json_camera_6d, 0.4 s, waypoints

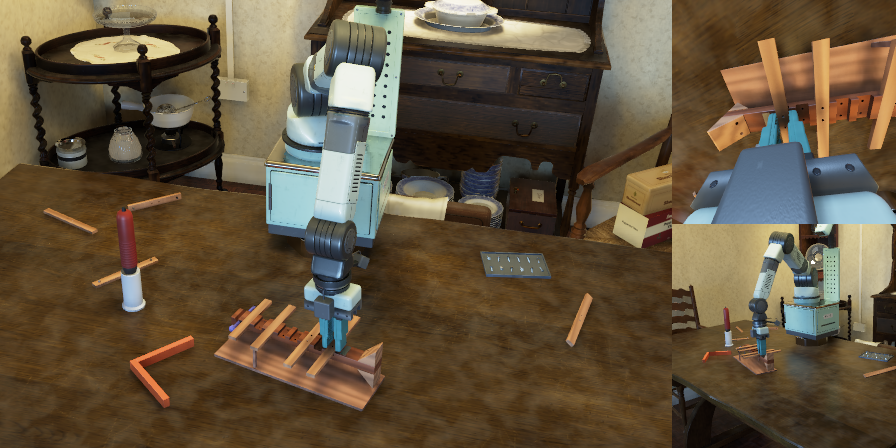R -3 219 1582, 3 88 48, -90 -19 40, 16. Camera 1072, 4 -86 -51
{"arm": {"position": [-0.003, 0.219, 1.582], "rotation": [-0.444, 0.440, -0.780, -0.895, -0.192, 0.401], "gripper": 0.016}}

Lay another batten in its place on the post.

{"arm": {"position": [-0.004, 0.221, 1.583], "rotation": [-0.445, 0.441, -0.779, -0.896, -0.219, 0.387], "gripper": 0.000}}
